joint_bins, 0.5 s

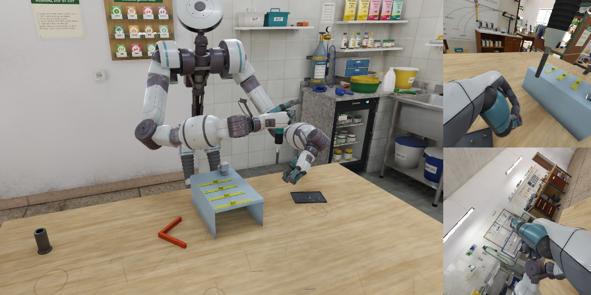R joints 65 20 -53 88 123 -37 23, 676 214 420, -54 84 3, 84 54 1, 0, tips 86 116 98, 32 52 87, 7 52 86. L joints 38 27 -11 85 73 -73 0, 711 187 115, -27 -62 -74, -93 37 3, 0, tips 24 -50 133, 28 -65 136, 9 -54 88. Torso joints 530. Base. Camera 1755 -470 752, -88 30 -37, 33 94 -1

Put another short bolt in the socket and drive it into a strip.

128 128 128 128 128 128 128 0 128 128 128 128 128 128 128 128 128 129 147 99 164 61 137 118 0 128 128 128 128 128 128 128 128 128 128 128 128 128
